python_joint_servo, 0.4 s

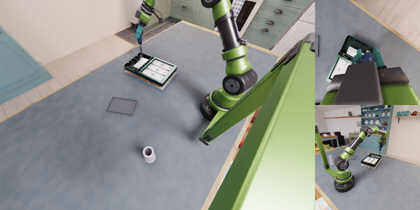R joints 16 42 10 60 0 71 -82, 608 -19 200, 36 35 -86, 72 -70 2, 34. Camera 27 448 533, 36 -41 -84, -75 -67 0
arm.servo_j([0.274, 0.740, 0.182, 1.053, -0.004, 1.234, -1.425])
arm.gripper.move(0.034)

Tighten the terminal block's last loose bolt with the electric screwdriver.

arm.servo_j([0.273, 0.749, 0.182, 1.055, -0.003, 1.230, -1.424])
arm.gripper.move(0.000)
